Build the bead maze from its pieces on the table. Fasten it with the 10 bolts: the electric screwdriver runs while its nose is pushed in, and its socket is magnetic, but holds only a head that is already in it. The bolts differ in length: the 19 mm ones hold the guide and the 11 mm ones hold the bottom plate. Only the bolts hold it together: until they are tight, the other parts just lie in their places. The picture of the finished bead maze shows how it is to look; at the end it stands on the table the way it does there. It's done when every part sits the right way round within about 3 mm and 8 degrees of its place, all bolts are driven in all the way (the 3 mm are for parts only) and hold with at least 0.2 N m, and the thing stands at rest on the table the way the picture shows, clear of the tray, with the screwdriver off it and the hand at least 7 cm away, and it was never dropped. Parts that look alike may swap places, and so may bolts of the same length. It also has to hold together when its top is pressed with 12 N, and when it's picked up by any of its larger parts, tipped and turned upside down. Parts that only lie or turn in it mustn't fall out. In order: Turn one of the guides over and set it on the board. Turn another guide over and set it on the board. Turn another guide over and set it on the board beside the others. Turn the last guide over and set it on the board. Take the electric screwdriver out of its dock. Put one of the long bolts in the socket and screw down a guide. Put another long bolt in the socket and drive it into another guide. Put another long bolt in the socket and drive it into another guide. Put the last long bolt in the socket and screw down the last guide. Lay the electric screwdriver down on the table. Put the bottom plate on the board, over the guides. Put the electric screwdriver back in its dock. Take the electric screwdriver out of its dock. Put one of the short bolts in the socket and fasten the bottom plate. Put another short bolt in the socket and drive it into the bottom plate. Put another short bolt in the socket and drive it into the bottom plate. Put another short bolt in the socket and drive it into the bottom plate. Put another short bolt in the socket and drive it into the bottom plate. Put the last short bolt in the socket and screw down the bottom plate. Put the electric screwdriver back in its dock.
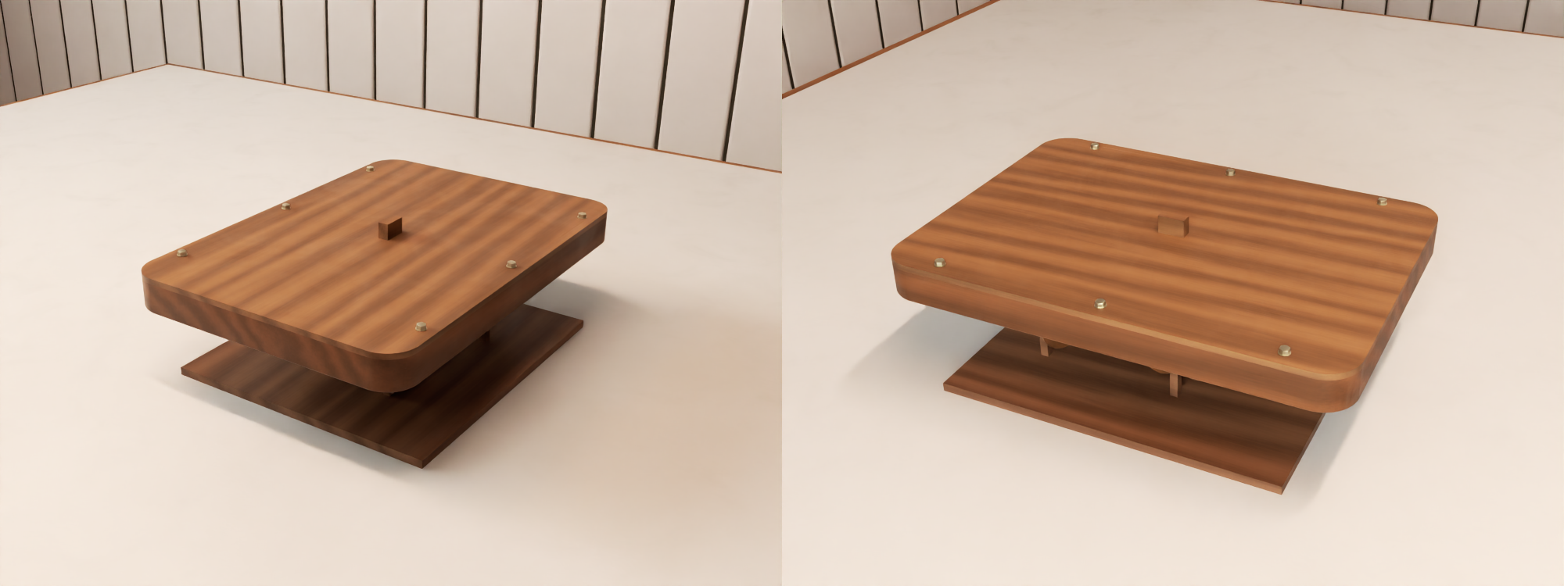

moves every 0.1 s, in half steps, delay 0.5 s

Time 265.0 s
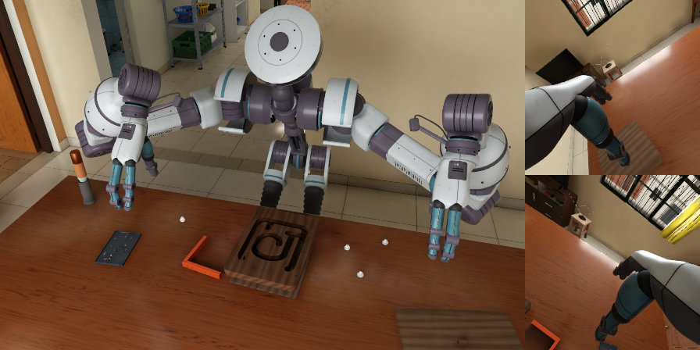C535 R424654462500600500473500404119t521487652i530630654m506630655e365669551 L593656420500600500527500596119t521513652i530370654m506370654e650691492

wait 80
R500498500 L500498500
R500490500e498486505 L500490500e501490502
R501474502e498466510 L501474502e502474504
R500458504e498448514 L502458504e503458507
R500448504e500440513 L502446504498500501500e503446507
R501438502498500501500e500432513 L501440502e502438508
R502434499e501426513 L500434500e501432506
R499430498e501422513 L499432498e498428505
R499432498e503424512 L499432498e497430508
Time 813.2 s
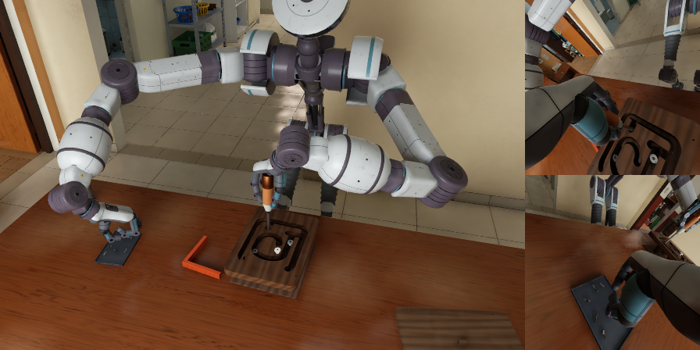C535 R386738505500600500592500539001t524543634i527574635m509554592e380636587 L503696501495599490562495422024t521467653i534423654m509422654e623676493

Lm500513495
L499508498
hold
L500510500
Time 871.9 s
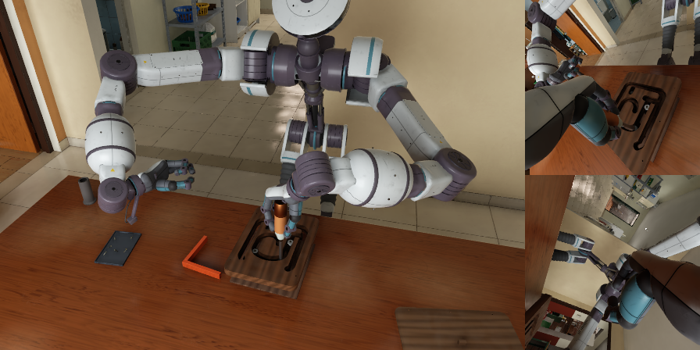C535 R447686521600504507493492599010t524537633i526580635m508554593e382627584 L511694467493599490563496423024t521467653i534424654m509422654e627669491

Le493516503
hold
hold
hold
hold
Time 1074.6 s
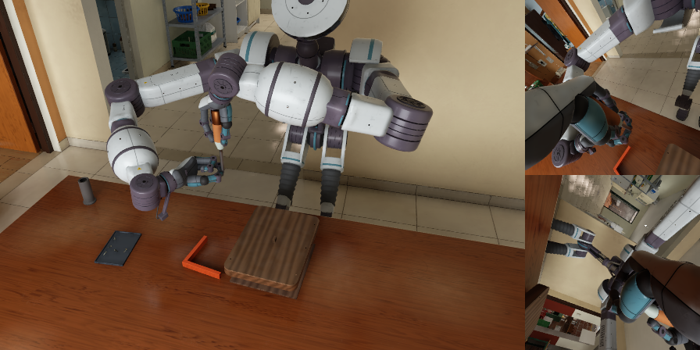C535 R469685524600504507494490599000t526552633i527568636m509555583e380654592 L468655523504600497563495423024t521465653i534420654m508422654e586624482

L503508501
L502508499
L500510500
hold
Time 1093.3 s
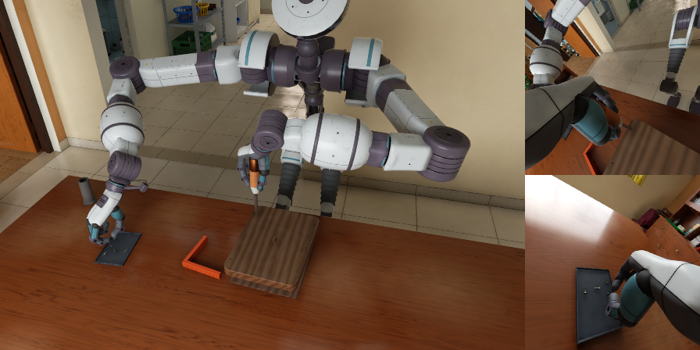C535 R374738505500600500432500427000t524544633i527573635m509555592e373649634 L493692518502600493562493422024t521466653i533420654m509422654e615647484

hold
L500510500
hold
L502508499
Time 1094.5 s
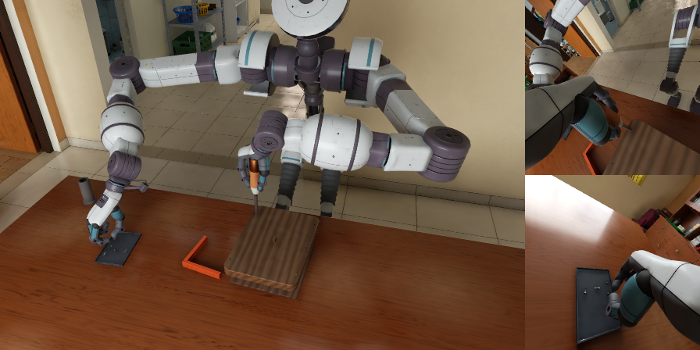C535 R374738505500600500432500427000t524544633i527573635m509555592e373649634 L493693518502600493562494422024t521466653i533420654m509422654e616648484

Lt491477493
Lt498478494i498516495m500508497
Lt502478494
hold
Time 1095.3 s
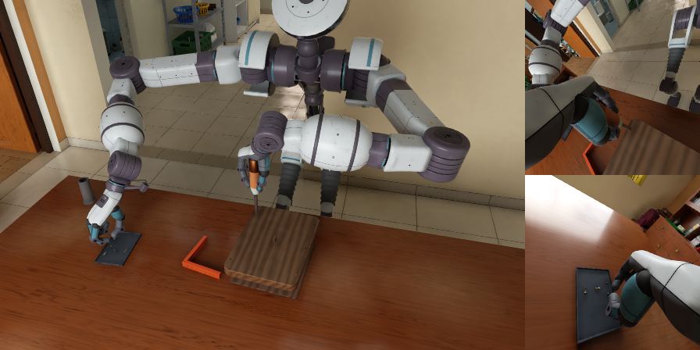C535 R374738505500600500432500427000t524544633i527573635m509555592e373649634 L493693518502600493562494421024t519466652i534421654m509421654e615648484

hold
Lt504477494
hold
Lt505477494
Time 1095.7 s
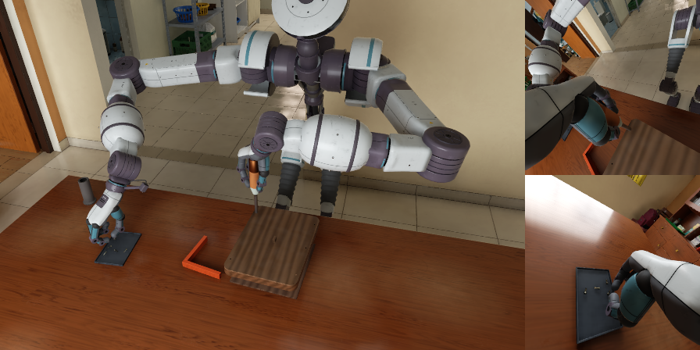C535 R374738505500600500432500427000t524544633i527573635m509555592e373649634 L493693518502600494561494421024t519466652i533421654m509421654e615648484

hold
hold
hold
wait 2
Lt505477493
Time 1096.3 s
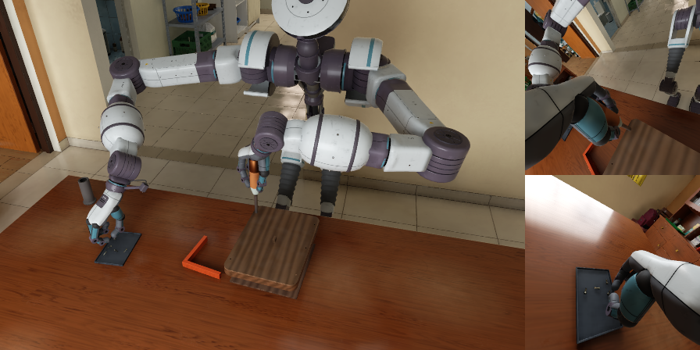C535 R374738505500600500432500427000t524544633i527573635m509555592e373649634 L493693518502600493561494421024t520466653i533421654m509422654e615648484

hold
hold
hold
hold
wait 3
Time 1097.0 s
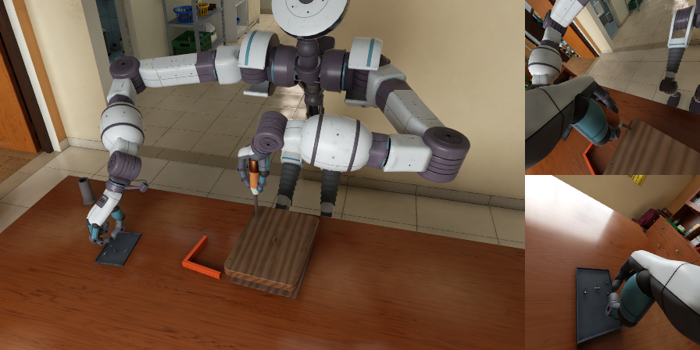C535 R374738505500600500432500427000t524544633i527573635m509555592e373649634 L493693518502600493561494421024t520466652i533420654m509422653e615648484

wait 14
Lt505477493
hold
hold
hold
hold
hold
hold
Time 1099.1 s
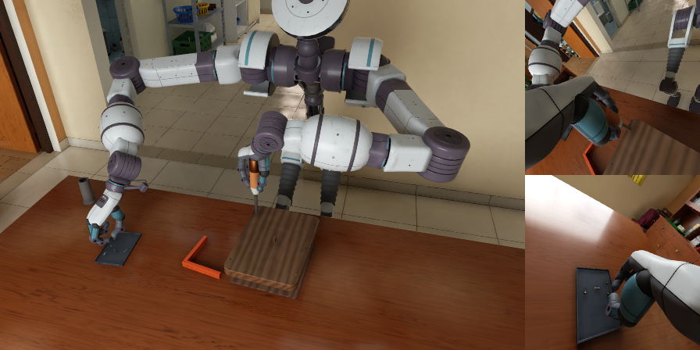C535 R374738505500600500432500427000t524544633i527573635m509555592e373649634 L493693518502600493561494421024t521466652i533420654m509422653e615648484

hold
hold
hold
hold
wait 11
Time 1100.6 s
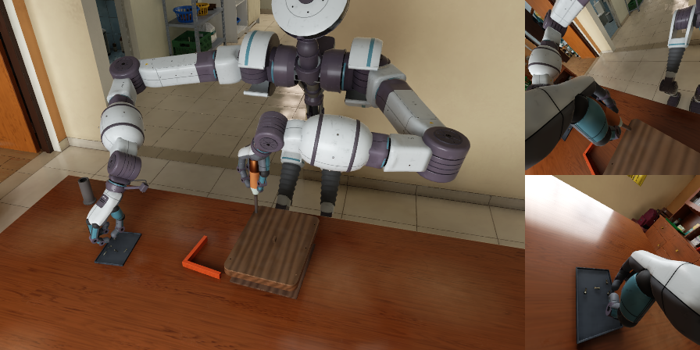C535 R374738505500600500432500427000t524544633i527573635m509555592e373649634 L493693518502600493561494421024t522466652i533420654m509422653e615648484

hold
R501502497 L500508500
R505504493 L500506500t504477493
R509508487500498500500 L502502499
R516512477 L502494499
R520516473500496500500 L500484500
R522518472 L498468501
R516518481 L496444500
R511516490500498500500 L486426502t503476493
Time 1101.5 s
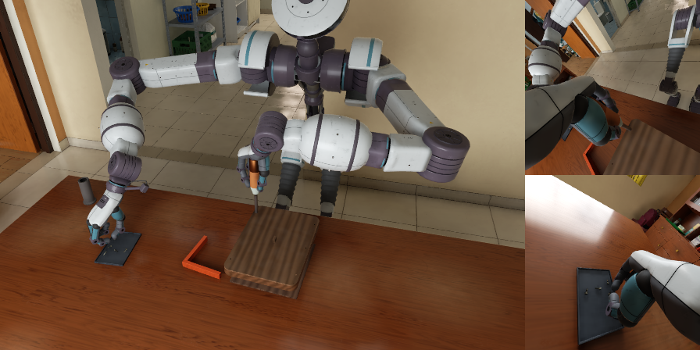C535 R375739505500600500432500427000t524544633i527573635m509555592e373649634 L493693518502600493561494421024t522466652i533420654m509422653e615648484

R504516498 L471420505
R500512500 L454414506500498500500
R498510501 L444412507
L439406512500498500500t502477493
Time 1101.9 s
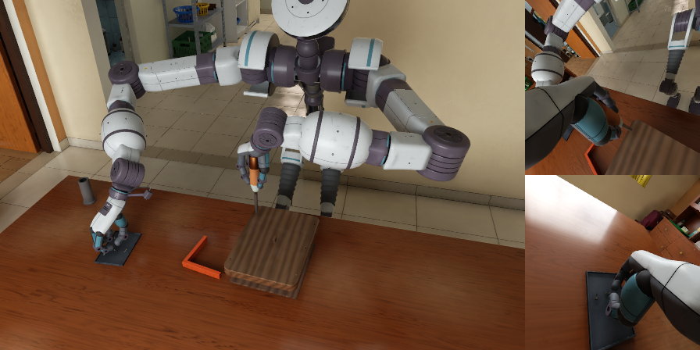C535 R378742499500600500434500425000t524544633i527573635m509555592e373651628 L493688518502600494561494421025t522466653i533420654m509422654e615646484

L438408514500498500500
L440410518500498500500
L442418519
L452436516
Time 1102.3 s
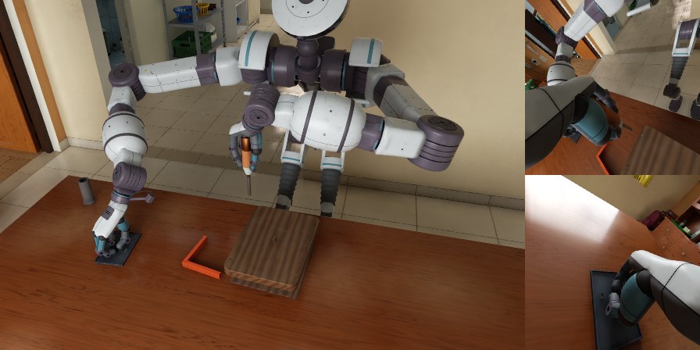C535 R379745499500600500434500425000t524544633i527573635m509555592e373653626 L486672519502600494562494422025t522466653i533420654m509422654e608638482

L465458510
Ri499501501 L483482506
L493496503
L498502501
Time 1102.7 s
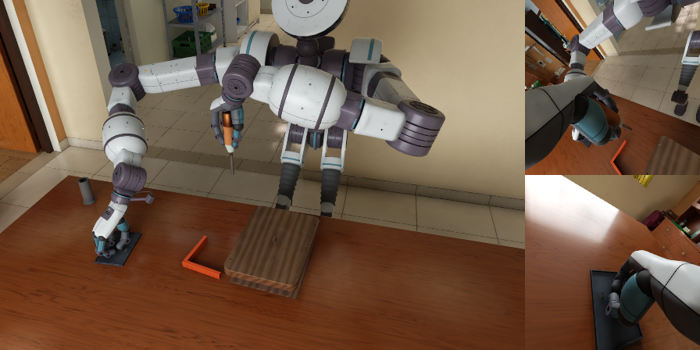C535 R379745499500600500434500425000t524544633i527572635m509555592e373653626 L474653522503600494563494422025t522466653i533420654m509422654e594627482

hold
hold
hold
hold
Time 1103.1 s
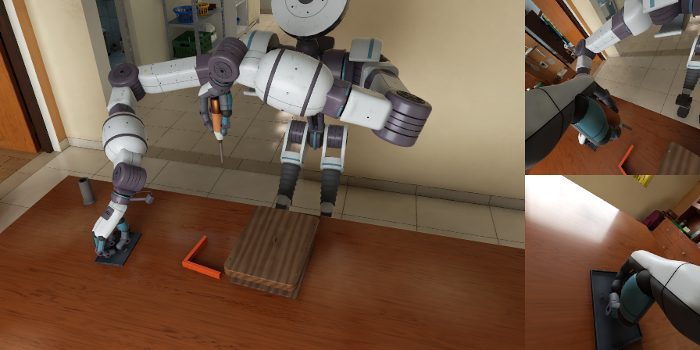C535 R379745499500600500434500425000t524544633i527572635m509555592e373653626 L468646524503600494563493422025t522466653i533420654m509422654e585621483

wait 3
Rt501501501i500500501
Rt500504500i500496500
Rt500505500i500495500
Rt500505500i501495500
Rt500504500i500496500
R500502500t500503500i500497500 Lt502477493
Rt500500499i500499499
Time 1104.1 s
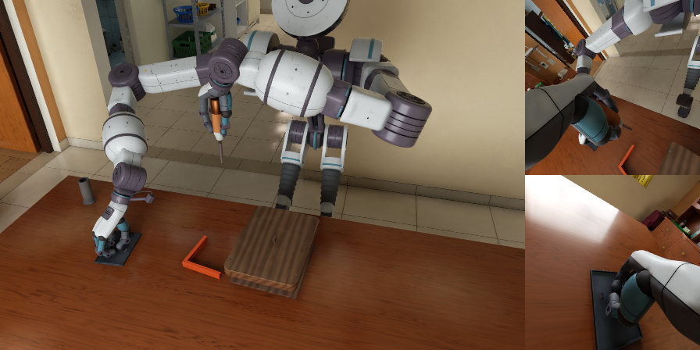C535 R379745499500600500434500425000t524544633i527572635m509555592e373653626 L468647524502600494563494422025t522466653i533420654m509422654e585621483

Rt501502498i501497498m500500498 Lm500508497
Rm500499496
Ri500497499
Rm500500496
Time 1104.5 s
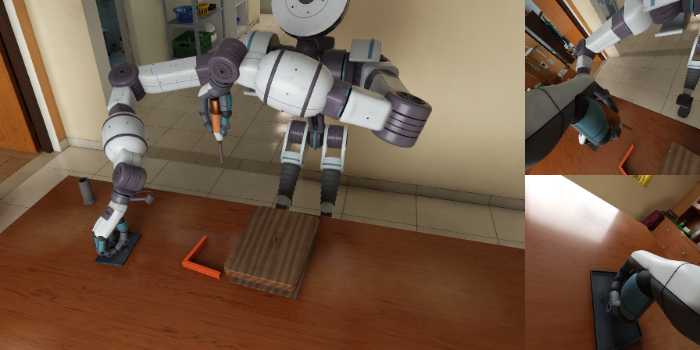C535 R379745499500600500434500425000t524549633i528567635m509555592e373653626 L468647524502600494563494422025t522466653i533420654m509422654e585621483

Rm500500496e505534511 L500498500502500499500
R500498500
R499492503t500503499m500500497
R500480500m500500497
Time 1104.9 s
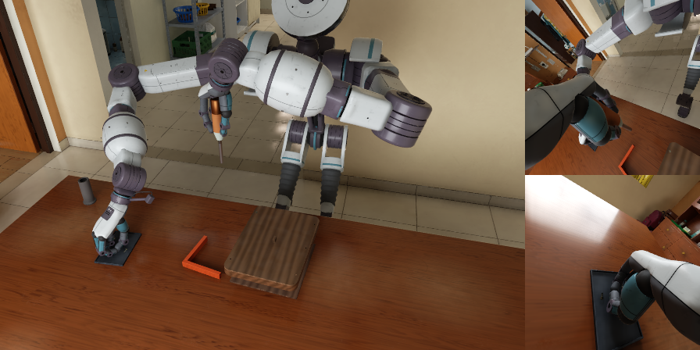C535 R379745499500600500434500425000t524549633i528566634m509555591e373653626 L467647524502600494563494422025t522466653i533420654m509422654e585621483

R502470499m500500497
R500472500t500502499i500498499m500501497
hold
hold
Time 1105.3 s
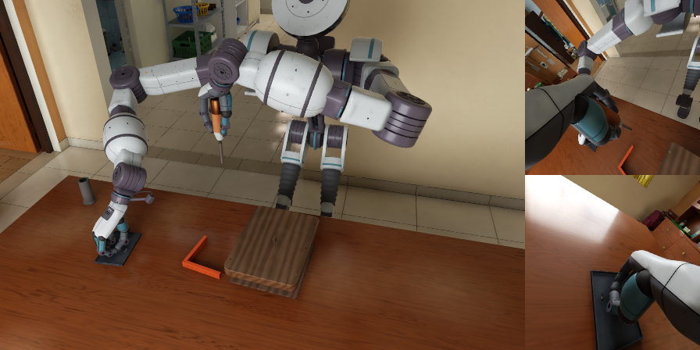C535 R379745499500600500434500425000t524549633i528565635m509554586e374656627 L468647524503600494563494422025t522466653i533420654m509422654e585621483

hold
Rm500500501
hold
hold
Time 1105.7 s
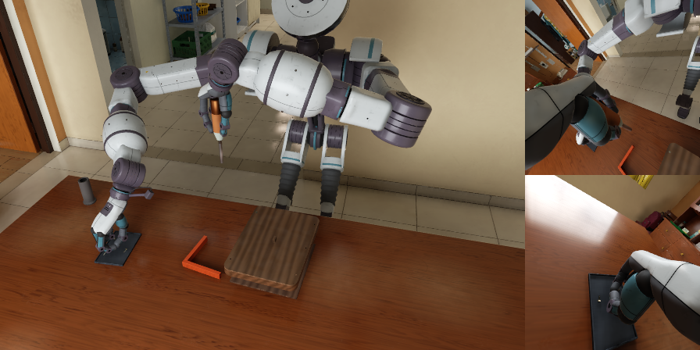C535 R379740499500600500434500425000t524549633i528566635m509554582e373656629 L468647524503600495563494422025t522466653i533420654m509422654e585621483

Lt502477493
hold
hold
hold
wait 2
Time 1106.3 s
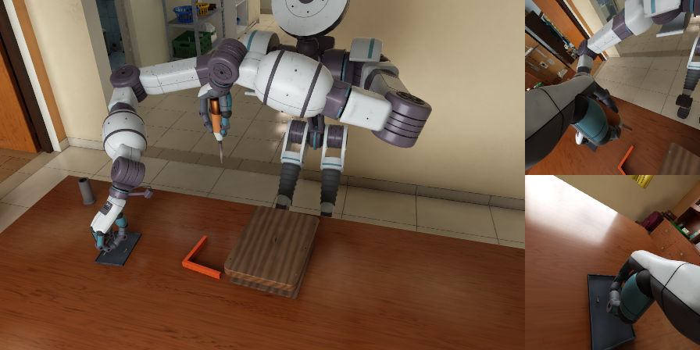C535 R379740499500600500434500425000t524549633i528566635m509555582e373655629 L468647524503600494563494422025t522466653i533420654m509422654e585621483

Rm500500501
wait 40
R501492502
R501484502
R503468501499502498500
R504454500501504497500
R512446501504512489500
R522448505507522477500
R535454508510534466500
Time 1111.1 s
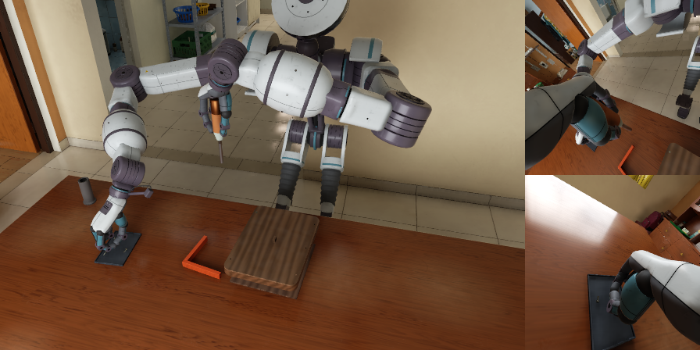C535 R379739499500600500434500425000t524549633i528566635m509555583e373655629 L467647524503600495563494422025t521466653i533420654m509422654e585621483

R545462510515546457500
R553468512519552451500
R553470514520554450500
R554470516526554452500
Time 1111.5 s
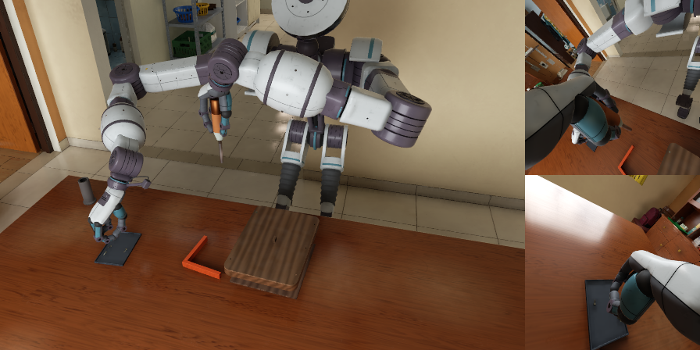C535 R381730499505600501430504429000t524549633i528566635m509555583e373653630 L468647524503600494563494422025t521466653i533420654m509422654e585621483

R558470514528554453500e502498463
R560470513532552456500
R560470513536550459500
R560472513539546461500
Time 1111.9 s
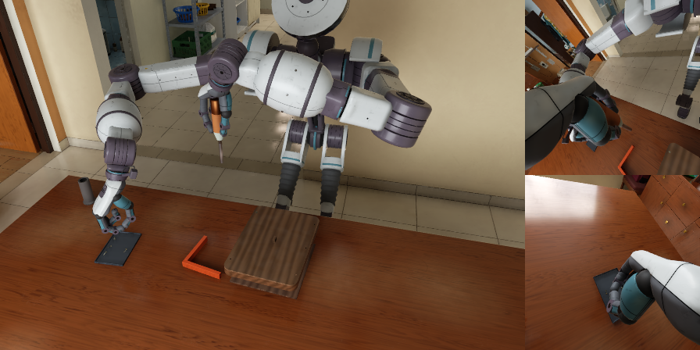C535 R391722502536593503417533456000t524549633i528566635m509555583e373652626 L468647524503600494563494422025t521466653i533420654m509422654e585621483

R560472513540542463500
R561472515541538465500
R561474515543536466500
R560474518544534468500
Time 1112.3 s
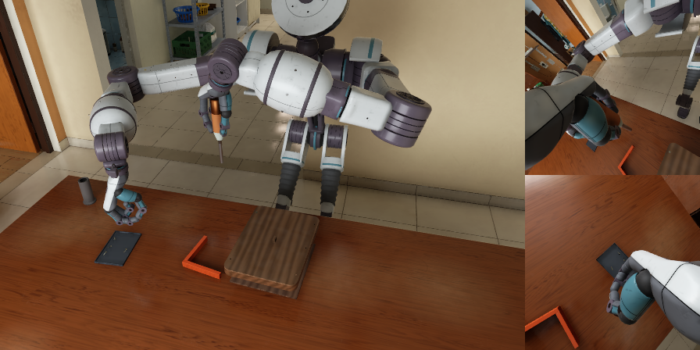C535 R404715505564577500423564496000t524549633i528565635m509555583e373652621 L467647524503600494563494422025t521466653i533420654m509422654e585621483

R559474516546530471500
R557472517546526471500e507506468
R559472516549522472500
R557474517550520474500
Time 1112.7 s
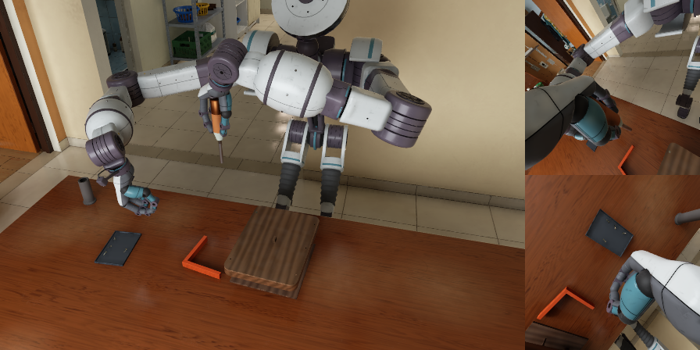C535 R417709508581559497446576535000t524549633i528565635m509555583e374654614 L467647524503600494563494422025t521466653i533420654m509422654e585621483

R557476517548518475500
R555476518548514475500
R556474520550510476500
R558474519550504476500
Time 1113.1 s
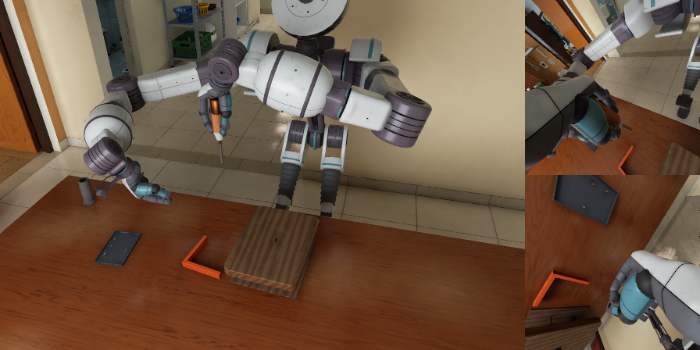C535 R430702511590543494471568567000t524549633i528565635m509555583e376656609 L467647524503600494563494422025t521466653i533420654m509422654e585621483

R557474522550502476500e509516473
R559474521550500476500
R560474522550498478500
R560476522543496479500 Lt502477493
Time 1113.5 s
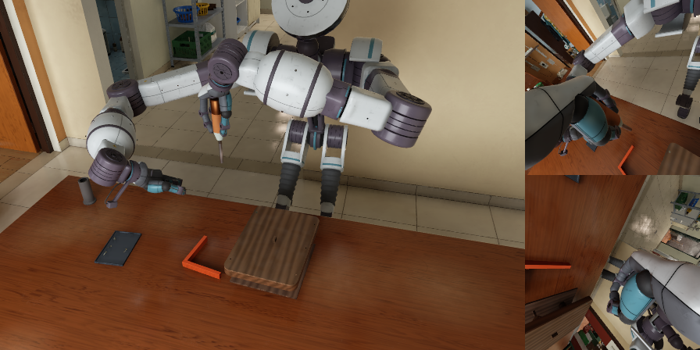C535 R441696515595530495490545589000t524549633i528565635m509555583e377659604 L467647524503600494563494422025t521466653i533420654m509422654e585621483

R558480519536494483500
R553486514524496486500
R548490508514498491500e506506486
R538494504
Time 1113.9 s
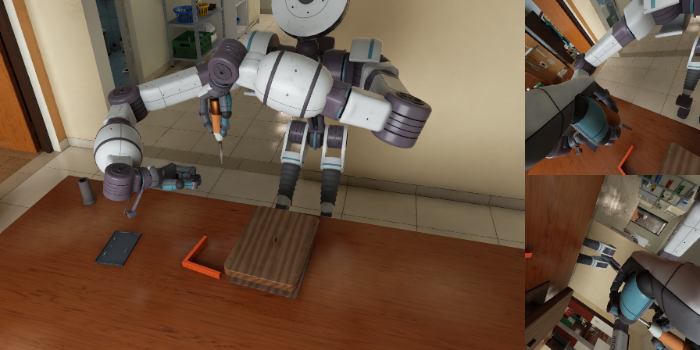C535 R453690519599516501497512599000t524549633i528565635m509555583e379662599 L467647524503600495563494422025t521466653i533420654m509422654e585622483

R526496503502498499500
R514500502
hold
hold
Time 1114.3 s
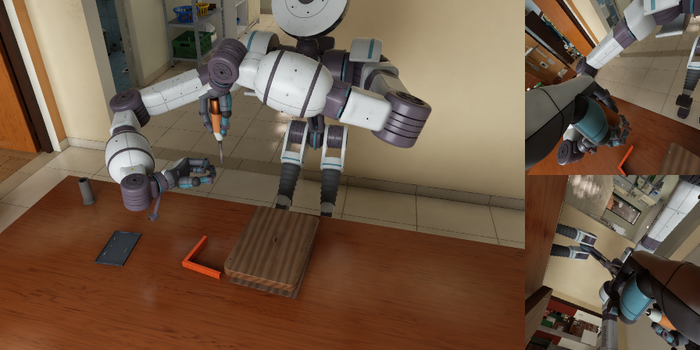C535 R465685523600505506494491599000t524549633i528565635m509555583e381666596 L468647524503600495563494422025t521466653i533420654m509422654e585621483

hold
hold
hold
hold
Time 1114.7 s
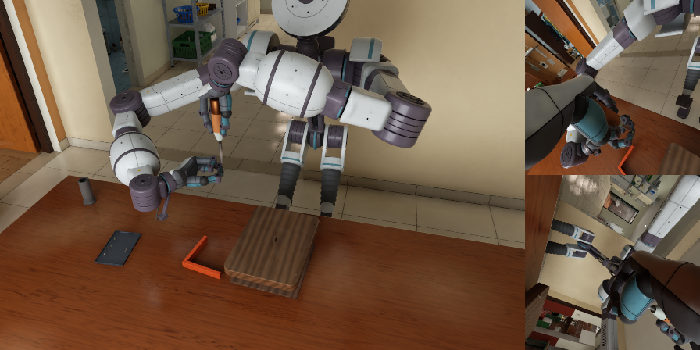C535 R469685523600504507493489599000t524549633i528565635m509555583e382666594 L468647524503600494563494422025t521466653i533420654m509422654e585621483

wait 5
L502504499
L503516496
L505522496
L504518498
L502510499
R501498502
hold
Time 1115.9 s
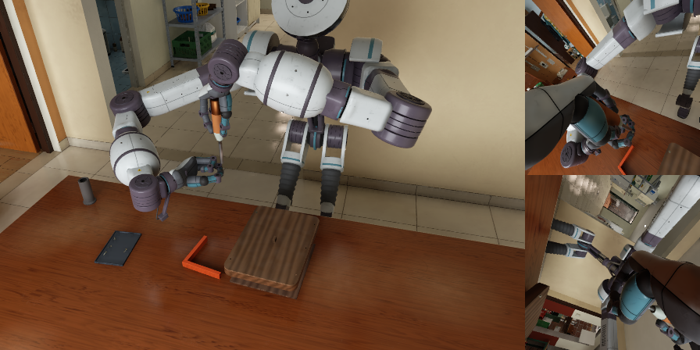C535 R469685523600504507493489599000t524549633i528565635m509555583e381666594 L468648523503600494563494422025t521466653i533420654m509422654e585621483

hold
hold
L500500500
L500504500
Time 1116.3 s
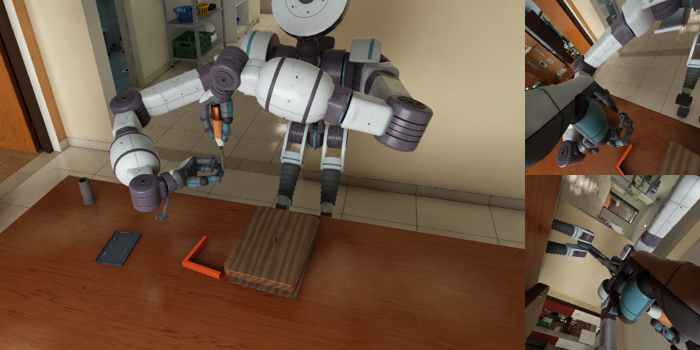C535 R469685523600504507493489599000t524549633i528565635m509555583e381666594 L468651523503600495563494422025t521466653i533420654m509422654e586624482

L501508502
L501510502
L500510500
L500512500
L500510500
hold
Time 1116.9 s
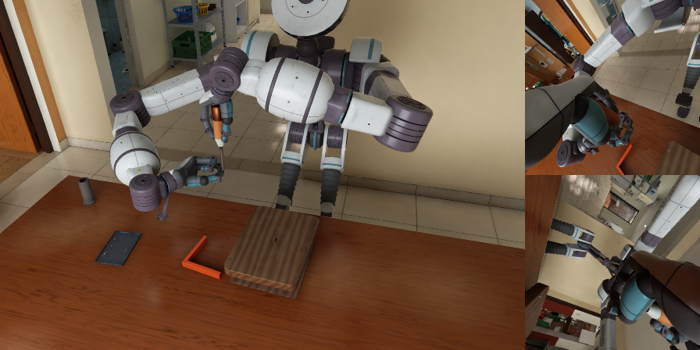C535 R469685523600504507493489599000t524549633i528565635m509555583e381666594 L468652523503600495563494422025t521466653i533420654m509422654e586624482

R500496500 L500506500
hold
L500508500
L501508502
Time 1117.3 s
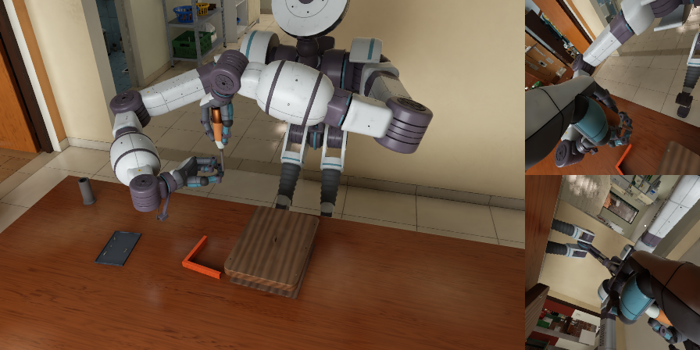C535 R469685523600504507493489599000t525549633i528565635m509555583e381666594 L468654523503600494563494422024t521466652i533420654m509422654e586625482

L501508502
L501508502
L502508499
L502508499
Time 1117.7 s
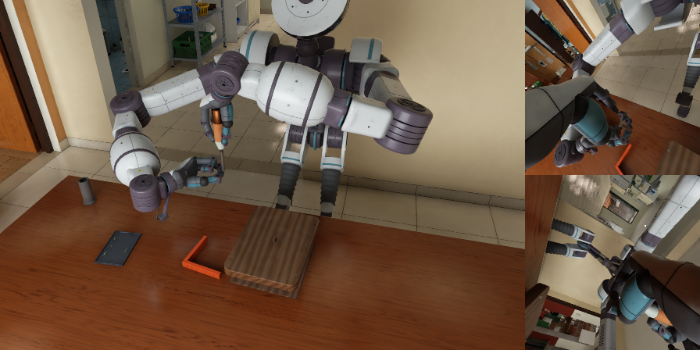C535 R469685523600504507493489599000t526549633i528566635m509555583e381666594 L468654523503600494563494422024t521466652i533420654m509422654e586625482

hold
L500510500
hold
hold
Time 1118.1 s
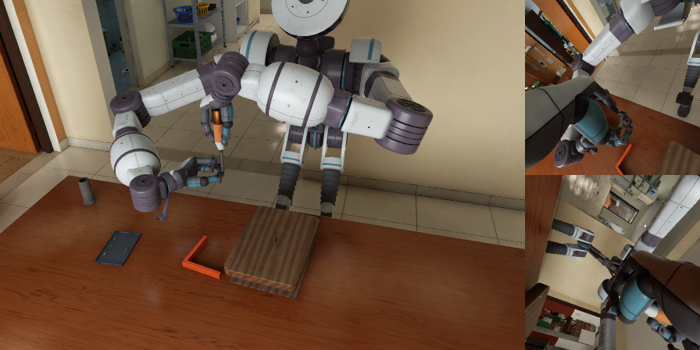C535 R469685523600504507493489599000t526549633i528566635m509555583e381666594 L468655523502600494563494422024t521466652i533420654m509422654e586626482

L503508501t503477493
hold
L502510499
hold
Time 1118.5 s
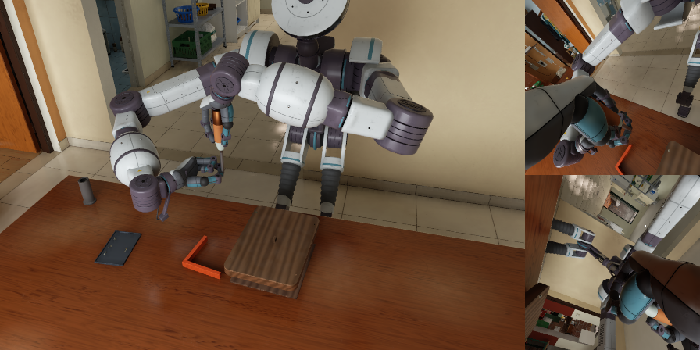C535 R469685523600504507493489599000t526549633i528565635m509555583e382666594 L468655523502600494563494422024t521466652i533420654m509422654e586626482

L500508500
hold
hold
hold
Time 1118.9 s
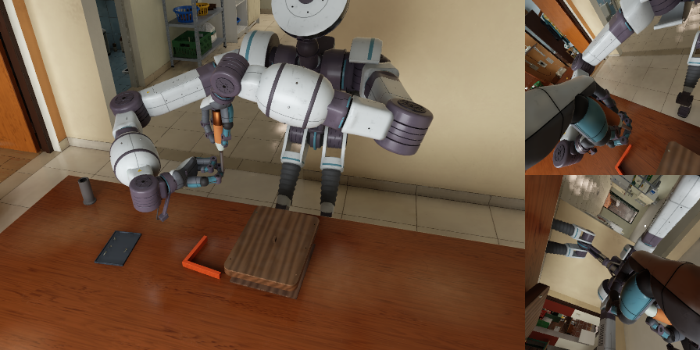C535 R469685523600504507493489599000t526550632i528565635m509555583e382666594 L468655523502600494563494422024t521466652i533420654m509422654e587626482

L502502499
L502496499
L500492500
L500490500t504477493
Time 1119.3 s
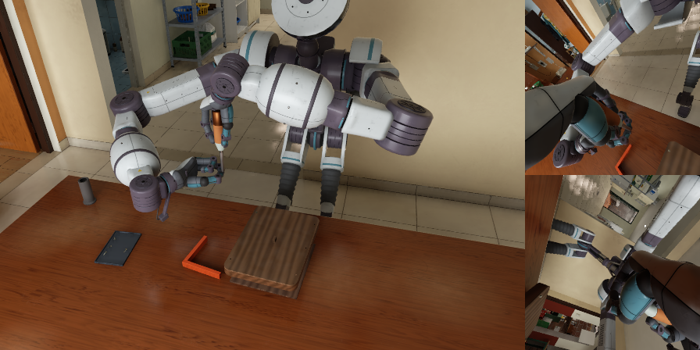C535 R469685523600504507493489599000t526550632i528565635m509555583e382666594 L468655523502600495563494422024t521466652i533420654m509422654e586626482

hold
hold
L501502502
L501508502
